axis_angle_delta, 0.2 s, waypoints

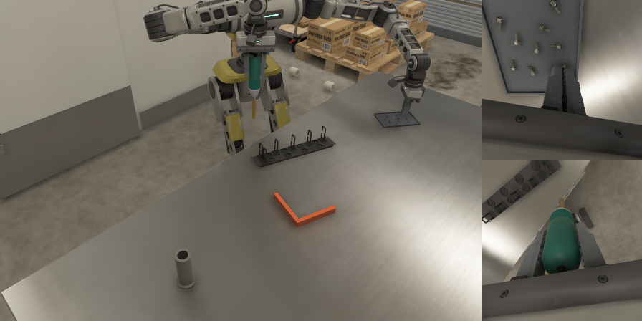R 390 -189 1051, 0 0 -100, -34 -94 0, 36. L 434 452 775, 0 0 -100, -87 49 0, 2. Base. Camera 1400 -678 1590, -72 32 -62, 40 92 0

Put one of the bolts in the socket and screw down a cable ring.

right position: 1.1 2.0 0.6; rotation: 0.00 0.00 1.00 2.1; gripper: 2.6
left position: 0.0 -0.4 0.8; rotation: -0.93 0.00 0.38 0.6; gripper: 0.0
base: 0.0 0.0 0.0
